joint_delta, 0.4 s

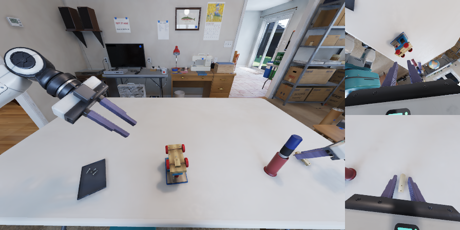R joints 96 76 -116 55 -53 54 -52, 522 -629 31, 47 16 -87, 32 -95 0, 39. L joints 81 56 -56 101 121 -84 -67, 442 139 265, -1 -71 -70, 90 -32 31, 33. Torso joints 266. Base. Camera 159 0 496, 84 0 -54, 0 -100 0

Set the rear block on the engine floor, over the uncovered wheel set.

R499500500499501500499461 B500500500
